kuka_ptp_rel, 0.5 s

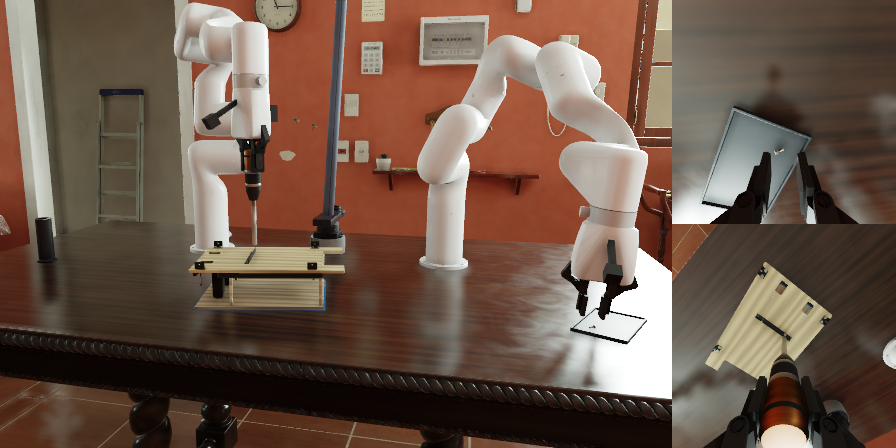R joints 14 -15 22 122 5 72 74, 379 -75 289, 2 0 -100, -65 -76 -1, 34. L joints -73 27 39 119 -19 44 -26, 462 612 53, -1 -9 -100, -5 -99 9, 26. Camera 1505 368 386, -96 -22 -19, -22 97 1

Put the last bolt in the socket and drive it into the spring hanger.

R: GRIP(23.8)
L: PTP_REL {A1 -9.52, A2 5.57, A3 9.47, A4 -1.74, A5 -2.44, A6 3.22, A7 -42.16}
